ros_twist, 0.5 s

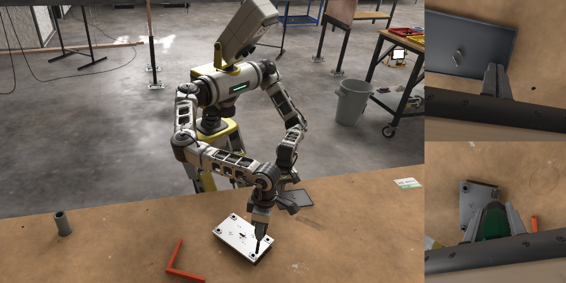R 571 -347 172, 2 2 -100, 53 -85 0, 35. L 421 -42 20, 6 -4 -100, -52 -85 0, 2. Base. Camera 944 -883 925, -62 55 -57, 65 76 2

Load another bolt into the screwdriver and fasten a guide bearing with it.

right_twist: {linear: {x: 0.000, y: 0.000, z: 0.000}, angular: {x: 0.00, y: 0.00, z: 0.00}}
right_gripper: {position: 0.025}
left_twist: {linear: {x: -0.007, y: -0.029, z: 0.036}, angular: {x: -0.11, y: -0.36, z: -0.85}}
left_gripper: {position: 0.000}
cmd_vel: {linear: {x: 0.000, y: 0.000}, angular: {z: 0.000}}
